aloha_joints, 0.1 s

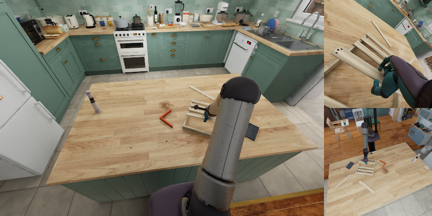R joints 29 47 2 96 -43 0 41, 585 -256 70, 0 0 -100, 89 -45 0, 16, tips 17 25 107, 18 67 108, 7 45 63, -10 43 56, -22 42 51. Torso joints 661. Base. Camera 23 142 789, 70 -9 -71, -13 -99 0
[0.504, 0.820, 0.028, 1.669, -0.750, 0.002, 0.722, 0.17, 0.017, 0.025, 0.107, 0.018, 0.067, 0.108, 0.007, 0.045, 0.063, -0.010, 0.043, 0.056, -0.022, 0.042, 0.051, 0.661, 0.000, 0.000, 0.000]

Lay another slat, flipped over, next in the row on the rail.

[0.507, 0.828, 0.030, 1.667, -0.749, -0.002, 0.721, 0.01, 0.018, 0.035, 0.103, 0.020, 0.056, 0.103, 0.007, 0.044, 0.064, -0.010, 0.042, 0.056, -0.021, 0.042, 0.051, 0.661, 0.000, 0.000, 0.000]
